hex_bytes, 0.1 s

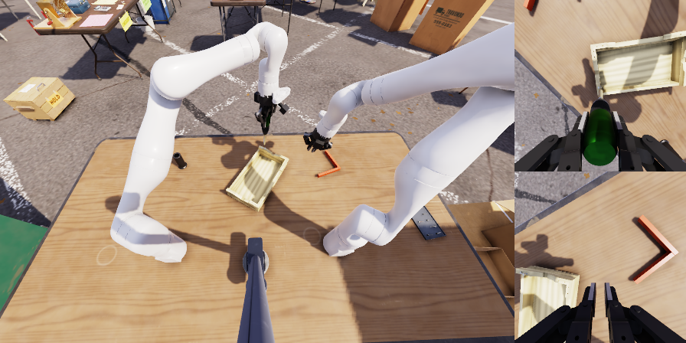R 252 646 548, -8 98 21, 92 15 -37, 12. L 39 554 623, 0 100 -1, -62 -1 -79, 33. Camera 1573, 0 84 54, 100 0 0

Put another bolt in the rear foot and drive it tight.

8468F77C08177DD898DB1803801847800800800FFF
